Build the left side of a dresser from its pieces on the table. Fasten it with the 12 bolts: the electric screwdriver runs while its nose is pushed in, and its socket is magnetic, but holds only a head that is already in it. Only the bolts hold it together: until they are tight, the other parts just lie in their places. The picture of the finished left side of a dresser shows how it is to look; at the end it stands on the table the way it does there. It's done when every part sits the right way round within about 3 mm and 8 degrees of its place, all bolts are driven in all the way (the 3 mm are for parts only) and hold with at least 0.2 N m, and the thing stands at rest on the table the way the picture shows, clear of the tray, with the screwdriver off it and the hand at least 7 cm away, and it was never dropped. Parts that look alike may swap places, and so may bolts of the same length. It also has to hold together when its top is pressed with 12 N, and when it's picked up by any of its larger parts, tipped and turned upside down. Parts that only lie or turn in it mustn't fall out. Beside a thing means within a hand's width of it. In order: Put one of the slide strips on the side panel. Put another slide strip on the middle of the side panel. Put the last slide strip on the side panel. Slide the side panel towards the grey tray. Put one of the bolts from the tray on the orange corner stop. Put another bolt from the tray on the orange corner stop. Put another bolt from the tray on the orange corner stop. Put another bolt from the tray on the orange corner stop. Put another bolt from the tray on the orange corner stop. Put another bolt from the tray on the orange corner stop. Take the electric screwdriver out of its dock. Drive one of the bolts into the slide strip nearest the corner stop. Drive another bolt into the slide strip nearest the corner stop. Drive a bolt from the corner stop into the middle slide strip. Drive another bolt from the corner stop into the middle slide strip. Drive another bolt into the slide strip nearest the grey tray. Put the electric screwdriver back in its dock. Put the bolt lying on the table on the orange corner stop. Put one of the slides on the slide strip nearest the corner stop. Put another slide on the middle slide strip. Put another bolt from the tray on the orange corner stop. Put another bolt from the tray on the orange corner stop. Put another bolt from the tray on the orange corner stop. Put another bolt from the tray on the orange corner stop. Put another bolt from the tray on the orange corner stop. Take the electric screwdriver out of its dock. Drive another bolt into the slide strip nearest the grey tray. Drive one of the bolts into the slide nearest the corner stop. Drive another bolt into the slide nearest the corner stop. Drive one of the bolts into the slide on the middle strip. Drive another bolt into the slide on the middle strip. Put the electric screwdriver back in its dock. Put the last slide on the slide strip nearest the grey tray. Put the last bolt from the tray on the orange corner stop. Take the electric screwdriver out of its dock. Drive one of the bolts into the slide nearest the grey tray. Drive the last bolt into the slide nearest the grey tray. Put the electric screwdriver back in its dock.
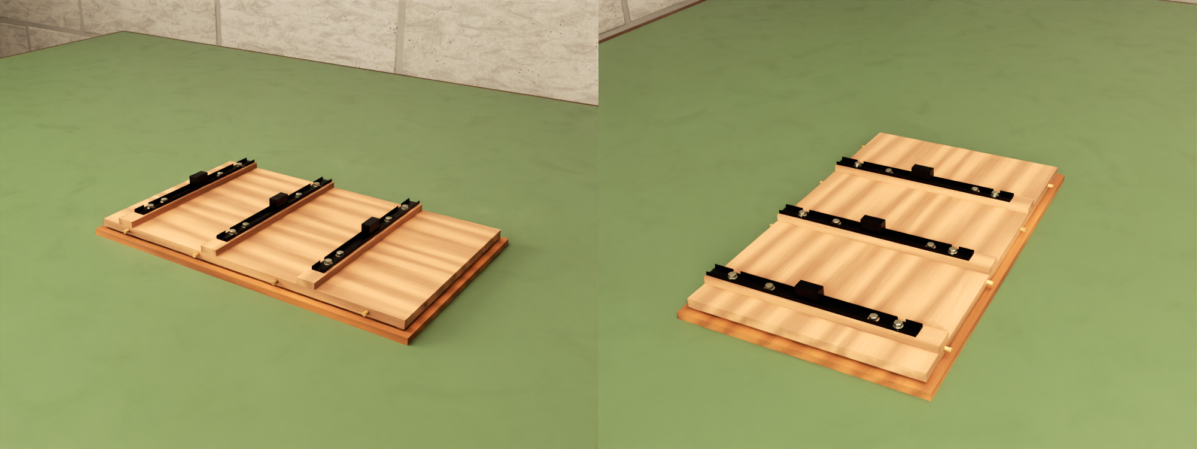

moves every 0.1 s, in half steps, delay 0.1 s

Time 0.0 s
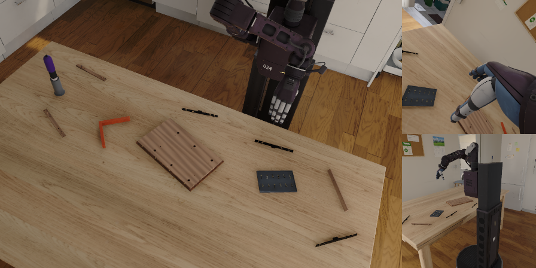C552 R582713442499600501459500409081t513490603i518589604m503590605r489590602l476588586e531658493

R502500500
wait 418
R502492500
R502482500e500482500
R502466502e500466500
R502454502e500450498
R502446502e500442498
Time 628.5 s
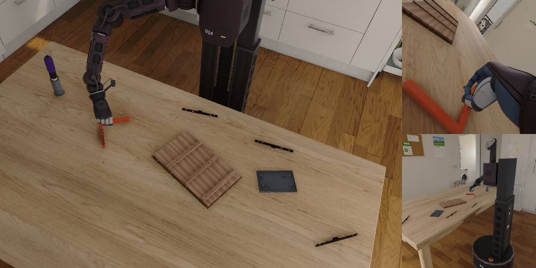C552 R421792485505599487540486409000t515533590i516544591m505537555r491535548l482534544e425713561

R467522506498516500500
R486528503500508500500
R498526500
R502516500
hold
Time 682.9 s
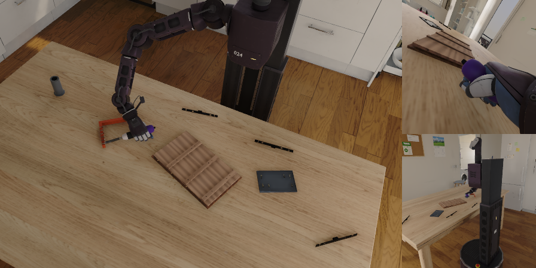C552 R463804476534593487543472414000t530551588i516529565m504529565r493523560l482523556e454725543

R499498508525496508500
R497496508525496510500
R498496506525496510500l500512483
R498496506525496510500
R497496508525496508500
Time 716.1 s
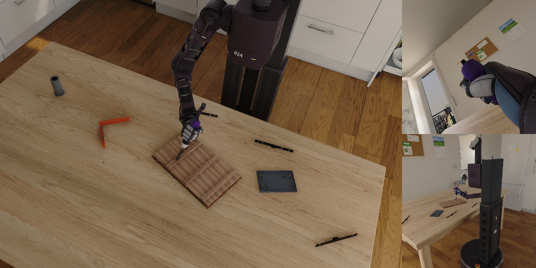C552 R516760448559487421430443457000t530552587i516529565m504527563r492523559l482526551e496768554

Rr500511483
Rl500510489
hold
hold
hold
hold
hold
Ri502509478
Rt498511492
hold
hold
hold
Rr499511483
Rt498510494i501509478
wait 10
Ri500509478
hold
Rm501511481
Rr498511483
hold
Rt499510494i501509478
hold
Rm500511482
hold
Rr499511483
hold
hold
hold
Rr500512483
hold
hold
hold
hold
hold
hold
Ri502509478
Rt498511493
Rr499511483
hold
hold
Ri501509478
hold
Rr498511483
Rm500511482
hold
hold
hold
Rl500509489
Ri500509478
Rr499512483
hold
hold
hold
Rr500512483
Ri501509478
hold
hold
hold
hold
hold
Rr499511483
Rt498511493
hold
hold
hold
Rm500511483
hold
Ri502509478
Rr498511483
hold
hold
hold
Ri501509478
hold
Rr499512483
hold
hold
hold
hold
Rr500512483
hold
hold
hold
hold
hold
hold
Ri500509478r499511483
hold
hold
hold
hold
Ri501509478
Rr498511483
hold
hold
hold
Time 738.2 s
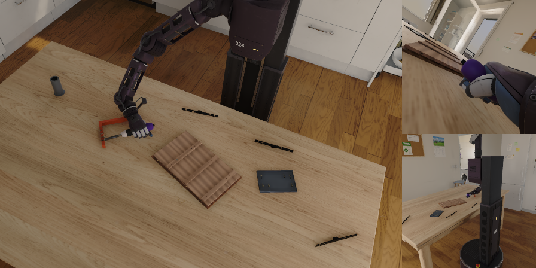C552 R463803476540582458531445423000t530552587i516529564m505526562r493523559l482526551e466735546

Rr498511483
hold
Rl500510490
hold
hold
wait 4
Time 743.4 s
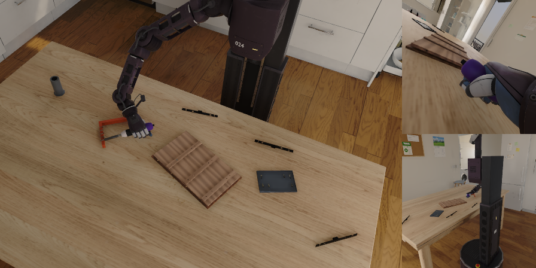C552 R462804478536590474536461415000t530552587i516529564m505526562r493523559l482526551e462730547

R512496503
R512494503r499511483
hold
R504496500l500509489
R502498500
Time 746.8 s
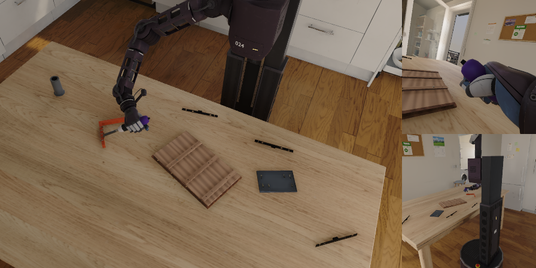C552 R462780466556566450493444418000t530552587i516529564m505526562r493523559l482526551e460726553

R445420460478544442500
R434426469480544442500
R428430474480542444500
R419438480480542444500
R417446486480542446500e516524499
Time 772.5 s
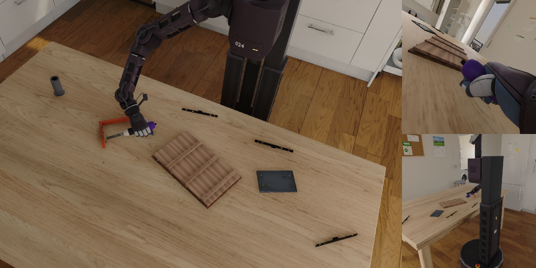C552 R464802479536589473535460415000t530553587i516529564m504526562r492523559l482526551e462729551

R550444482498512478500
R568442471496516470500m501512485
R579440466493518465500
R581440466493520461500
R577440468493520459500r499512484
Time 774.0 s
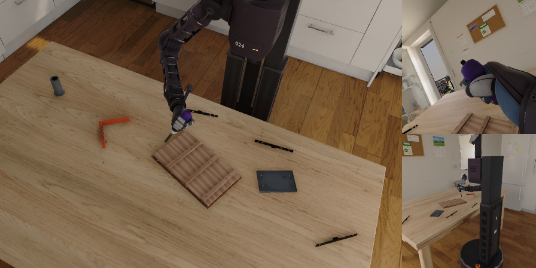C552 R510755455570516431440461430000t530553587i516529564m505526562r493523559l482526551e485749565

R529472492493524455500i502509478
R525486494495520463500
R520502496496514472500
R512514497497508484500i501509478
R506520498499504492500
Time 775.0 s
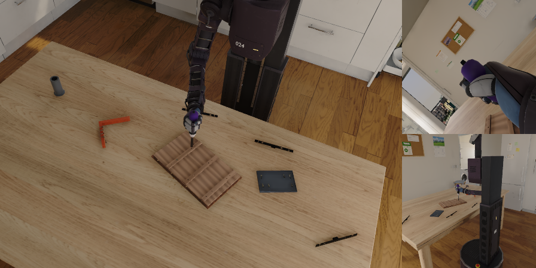C552 R516752452555486418417485446000t530553587i516529564m504526562r493523559l482526550e514760566

Rl500510491
Rr499512485
hold
hold
hold
Rm501512485
hold
hold
hold
hold
Rr498512485
hold
Rm500512486
Ri500509478
hold
Rm499512485
Ri501509478
hold
hold
Rr499512484
hold
hold
Rr500512484
Rm501512485
hold
hold
hold
hold
Rm500512485
hold
hold
Rr499511484
hold
hold
Ri502509478
hold
hold
Ri501509478
hold
hold
hold
Rm499512485
hold
hold
Rr498511484
Rm500512485
hold
hold
hold
Rr499512484
hold
Rm501512485r500512484
hold
hold
hold
hold
hold
hold
hold
hold
Rm500512484
hold
hold
hold
hold
Rm499512485
hold
hold
Rr499511484
Rm500512485
hold
hold
hold
hold
hold
hold
hold
Ri500509478m501512485
hold
hold
Ri501509478
Rm500512485
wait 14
Rm499512485
Ri502509478
hold
Rr498511484
hold
Ri501509478m500512485
hold
hold
Rr499512484
hold
Rr500512484
Rm501512485
hold
hold
hold
hold
hold
hold
hold
hold
Rm500512486
hold
hold
Rl500509491
hold
hold
Rm499512485
hold
hold
hold
Rm500512485
hold
hold
hold
Rr499512485
hold
hold
Rm501512485
hold
hold
hold
hold
Rm500512485
Rr498511484
hold
hold
hold
Ri500509478
Rr499512484
hold
Ri501509478
Rr500512484
hold
hold
hold
hold
hold
Rm499512485
hold
hold
hold
Rm500512485
hold
Ri502509478
hold
hold
Rm501512485r499511484
Ri501509478
hold
hold
hold
hold
hold
hold
hold
hold
Rm500512484
hold
hold
hold
R502492498504498504500
R500482498503496508500
R494486498507488519500m499512485
R486500499512478529500
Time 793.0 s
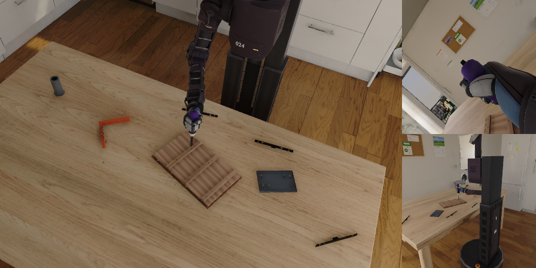C552 R516751452557488418418484445000t530553587i516529564m505526562r493523559l482526550e513760566

R478520504517470541500
R469530510518464552500m500512485
R463542517520460558500
R456548525520458560500
R449556532520460558500e370382466
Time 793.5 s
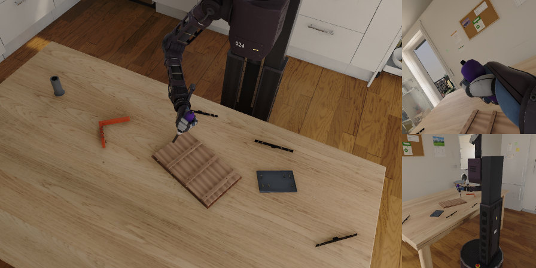C552 R511756454574519435442468425000t530553587i516529564m504526562r493523559l481526550e482747564

R445560538520460556500
R443564542520460556500
R439562543520464552500
R436560545518466550500
R434556547519468546500m501512485
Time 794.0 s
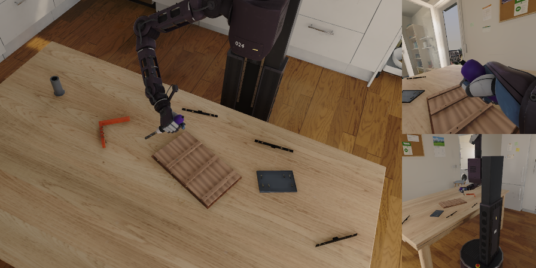C552 R498773464572560465485464408000t530553587i516529564m504526562r493523558l481526550e458723556

R432552547517468543500r498512485
R430550547515470541500
R428550545513472539500
R430548545513474537500
R435544541511476535500
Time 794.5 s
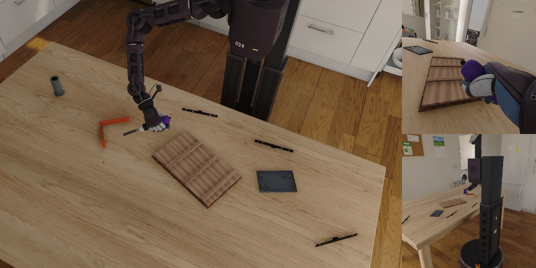C552 R481787476552585490519477405000t530553587i516529564m505526562r492523558l481526550e453713551

R441538538512478531500r499512485
R448534530510482527500
R452532522508486523500l501510491
R465532513505492514500m500512485
R476532504501496508500
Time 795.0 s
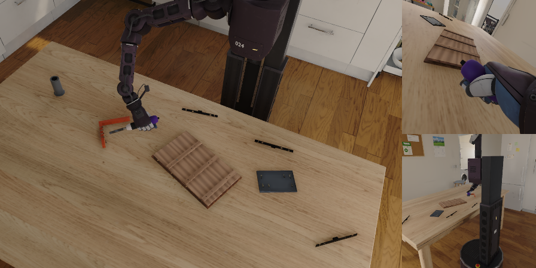C552 R466797485532595505538492408000t530553587i516529564m505526562r492523558l481526550e453712548

R486528501r499512485
R492522499
R496512500
hold
Ri500509478
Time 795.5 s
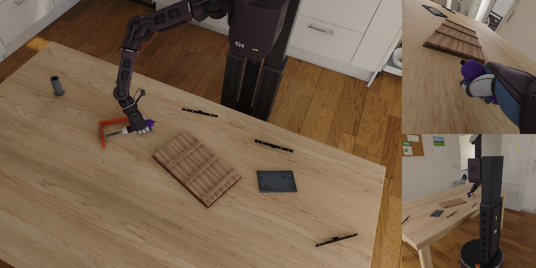C552 R462804486529595506540494409000t530553586i516529564m505526562r493523558l482526550e455716544

R502498500
hold
Ri501509478
hold
Rr500512485
Rm499512486
hold
hold
hold
Rr499512485
Rm500512486l501510492
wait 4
Rr498512485
hold
R500496500m501512486
R496496500
R494496500
R496496500
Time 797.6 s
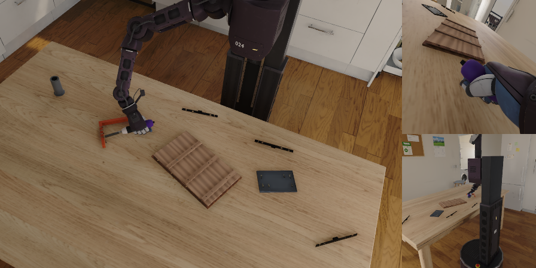C552 R461804486529596506540494409000t530553586i516529564m505527562r492523559l481526550e455717544

R498496500
hold
R498498500
R500500500500500502500
hold
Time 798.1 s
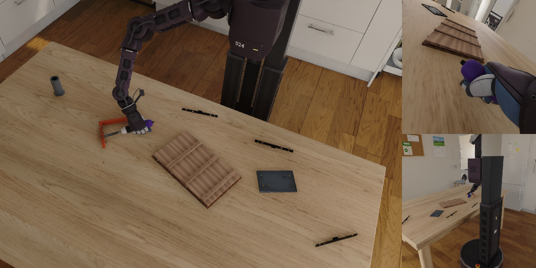C552 R460804486529596506540494409000t530553586i516529564m505527562r492523559l482526550e455717544

R500500500r499512485
Rm500512485
hold
R500496500
Rm499512486
hold
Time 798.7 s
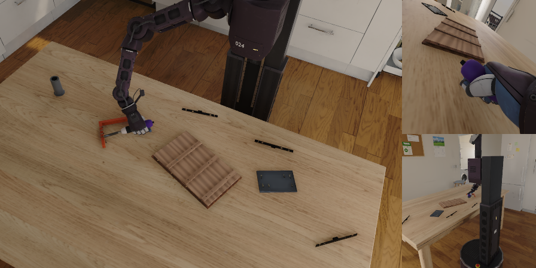C552 R460804486528596506540494409000t530553586i516529564m505526562r493523559l482526550e455717544

R500496500i502509478
hold
hold
Ri501509478
Rl502510492
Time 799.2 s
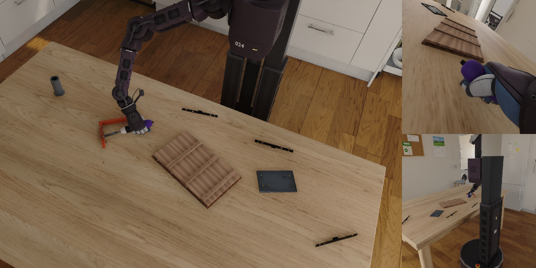C552 R460804486528596506540494409000t530553586i517529564m504527562r493523559l481526550e455717544

Rm500512485r500512485
Re505512508
hold
hold
hold
Rm501512485r499511485
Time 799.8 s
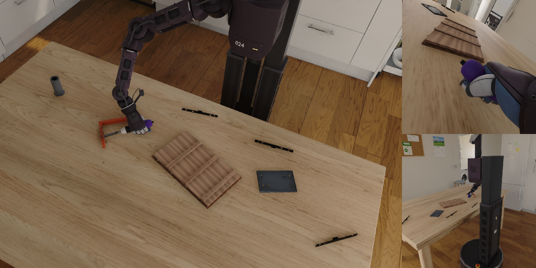C552 R460804486529596506540494409000t530553586i516529564m505526562r493523559l482526550e456718545

hold
hold
hold
Rr498511485
hold
Rm500512486
hold
hold
hold
Rm499512485
hold
hold
hold
Ri500509478
Rr499512485
hold
hold
Ri501509478
hold
Rm500512486
Rr500512485
hold
hold
hold
Rm501512485
hold
Rr499511485
hold
hold
Rr498511485
hold
Rm500512485
hold
hold
Rm499512486l501510493
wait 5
Rm500512485r499511484
hold
hold
hold
hold
Rr500511484
Ri502509478
Rm501512485
hold
Ri501509478
hold
Rl501510492
R502490500m500512485
R502476498
R510462495498502498500
R525450490497506492500r499511485
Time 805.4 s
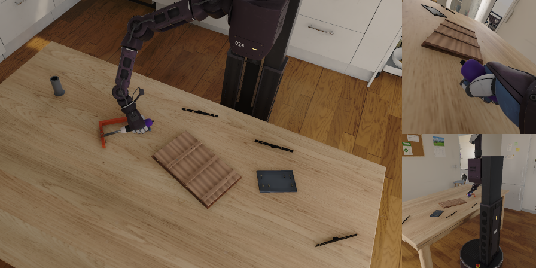C552 R460802486529596506540494409000t530553586i517529564m505526562r493523558l482526550e455717546

R546446479493512483500
R565446467490518477500
R577450460488522471500
R582450456488524467500m499512485
R580448456489526463500
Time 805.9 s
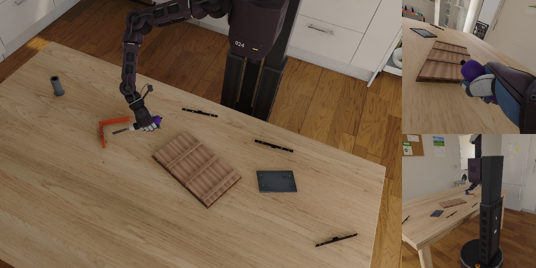C552 R474789478545589495526482405000t530553586i516529564m505526562r493523558l482526550e454713550

R578446454487526463500r498511485
R574442455485528463500
R569440457485530461500
R567438459485532459500
R570436455483532455500
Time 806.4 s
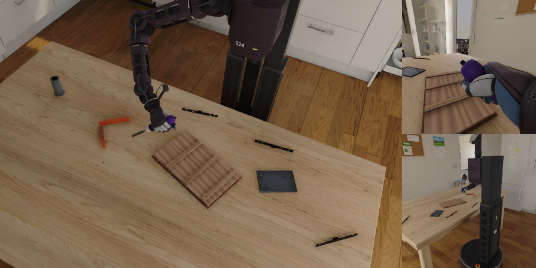C552 R492775467567569473495468405000t530553586i516529564m504526562r492523558l482526550e456717554

R569434457484534453500
R567434459482538450500
R563434465482540448500m501512485r499512485
R556438470480542446500i500509478
R548446478480540446500
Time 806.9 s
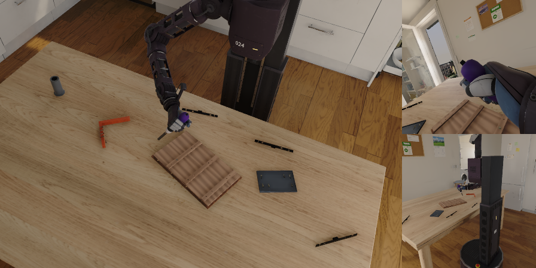C552 R507759456576533444454466418000t530554586i516529564m504526562r492523558l482526550e469736561

R541456483482538450500m500512486r500512485l501510493
R535466489485534457500i501509478
R527476492487530463500
R522488496488524469500
R518502497490520475500
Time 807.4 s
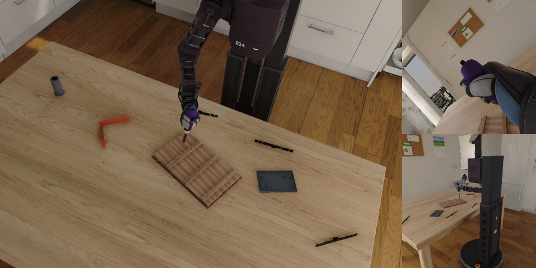C552 R514749452564500423425478438000t530554586i516529564m505527562r493523558l482526550e503757566

R514514499495512484500
R508520499499506492500
R504516498
R502510498
Rr499511485
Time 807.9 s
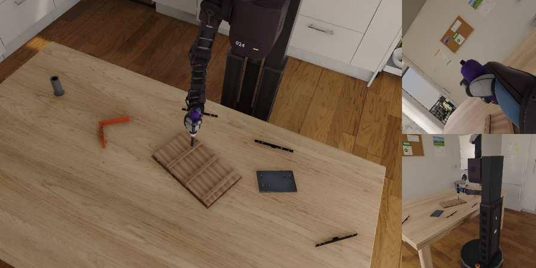C552 R516752452555488417417486446000t530554586i516529564m505527562r493523558l482526550e516760566

hold
hold
hold
hold
hold
Rr498511485
hold
hold
hold
hold
hold
Rr499512485
Ri502509478
hold
hold
Rr500512485
Ri501509478
hold
hold
hold
hold
hold
Rr499511485
hold
hold
Rl500510493
hold
hold
Rr498511485
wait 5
Rr499512485
hold
hold
Rr500512485
R500498500i501509478
R496490500502502500500
R486482501
R462484503502504500500
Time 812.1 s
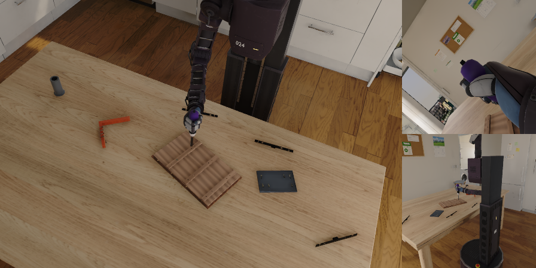C552 R516751452555488417416486447000t530554586i516529564m505527562r493523558l482526550e516760566

R437494505500506502500
R413498505500510502500
R401500507500510500500
R397498506502512500500
R397496506502512500500
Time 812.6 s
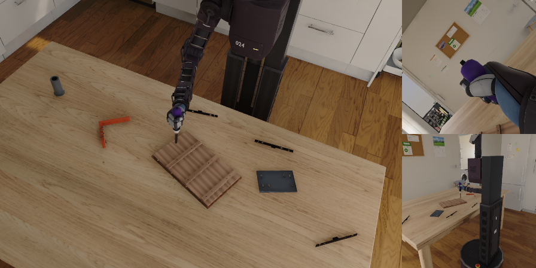C552 R497750454550488414413486452000t530554586i516529564m505527562r493523558l482526550e508758567

R399496506502512500500r499511485
R399500506502512500500e452488498
R399500508500512500500m500513487
R399498508500512500500
R397498510502512500500
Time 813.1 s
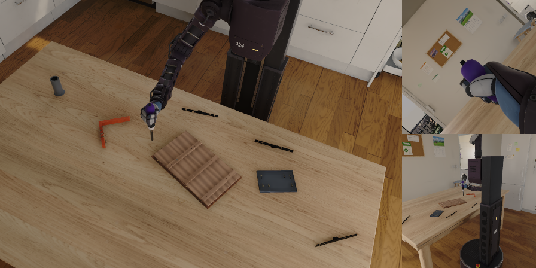C552 R472750456541488410409487460000t530554586i516529564m505527562r493523558l482526550e495754566

R395500512502512500500m500512486
R395500512502512502500r498511486
R395498510500512502500
R397498506502512500500
R399500506502510500500r499512487
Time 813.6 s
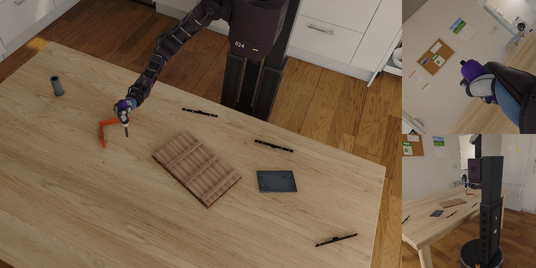C552 R446750458533488406406486469000t530554586i516529564m504527562r492523557l482527550e482747564

R405500507502510500500
R415500508502510500500
R429498507502510500500
R439498505502508500500
R456508505502506500500
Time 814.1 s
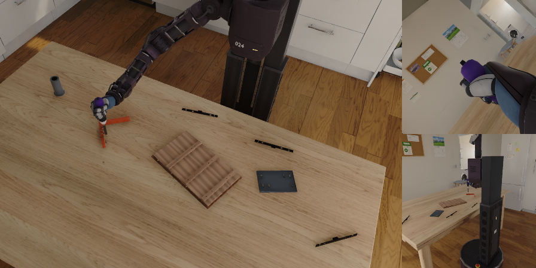C552 R424750460526488404404487476000t530554586i516529564m504527562r493523557l482527550e472740558

R470516504502504500500r499512488
R486522501
R498520500
Rm501512485
R504502500
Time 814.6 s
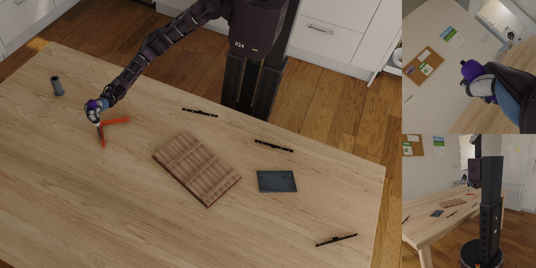C552 R418754461524488404403487478000t530554586i516529564m505527562r493523558l482527550e470739553

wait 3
Rm500512485
Rr499512488
hold
Rl500509492
hold
hold
Rl500508493
hold
Rm500512485
hold
R502498500l500508492
R502502504
R504504506
hold
hold
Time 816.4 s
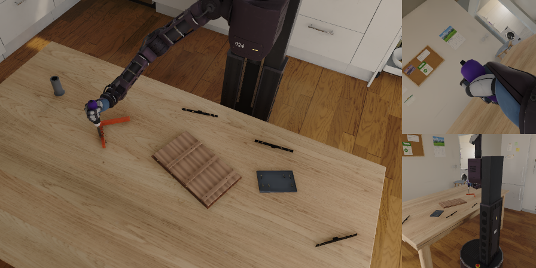C552 R418755461524488404403487478000t530554586i516529564m505527562r493523558l482527550e470739553

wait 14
Rm499512485
R504496502l501508491
R506496502
hold
hold
R504498498m500512485
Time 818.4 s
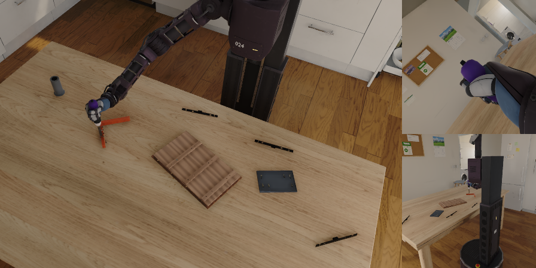C552 R419755462524488404403487478000t530554586i516529564m504527562r493523558l482526550e471740554

hold
hold
Rm501512486
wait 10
R504498500
hold
hold
R504496500
hold
Rm500512486
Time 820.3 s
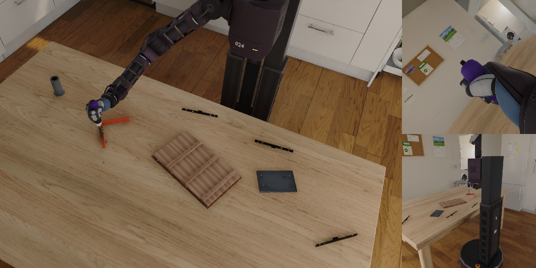C552 R419755462524488404403487478000t530554586i516529564m505527562r493523558l482526550e471740554

hold
hold
hold
hold
Rl501508492
hold
hold
hold
hold
Rr498512487
hold
hold
R504498500
hold
hold
R504498500r499512488
hold
hold
hold
hold
hold
hold
hold
hold
hold
Rr499512488
Rm499512486
hold
hold
hold
Rm500512486
R504498500
hold
Rm501512486
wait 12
Ri502509478r500512488
hold
R504496500
hold
Rr499512488
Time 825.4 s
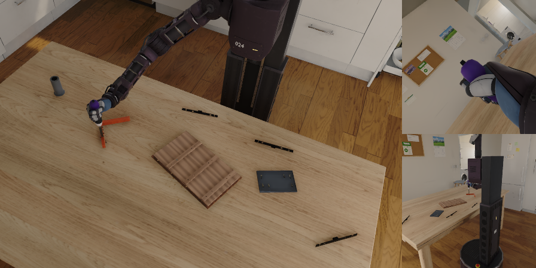C552 R420755462524488404403487478000t531554586i517529564m505527562r493523558l482526550e471740554

Rm499512486
Ri501509478
Rr498512488
hold
hold
hold
Rm500512485
Rl500508492
hold
Rm501512486
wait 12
R504494500
R504482500l501508492
R508472501502498502500i501509478
R528472496505490514500e497494516
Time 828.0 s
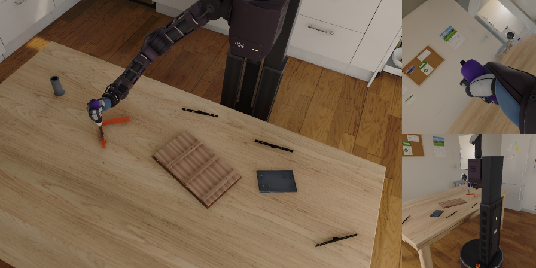C552 R420754462524488404403487478000t530554586i516529564m505527562r493523558l482526550e471740555

R555482490510480529500m500512485
R579502490515470543500
R595520493518462552500
R600536502520458556500
R598542507522458558500
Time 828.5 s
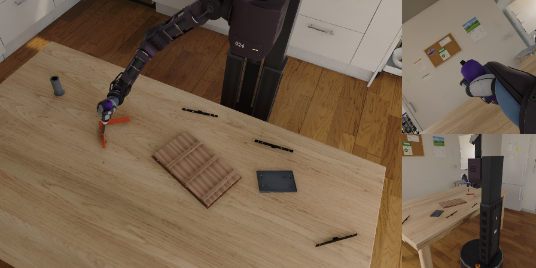C552 R436754460544508410418464457000t530554586i516529564m505527562r493523558l482526550e470737559

R589550517522458560500
R584558524522456560500
R578566532522456560500
R567568537522456558500m499512486
R561574543522456560500
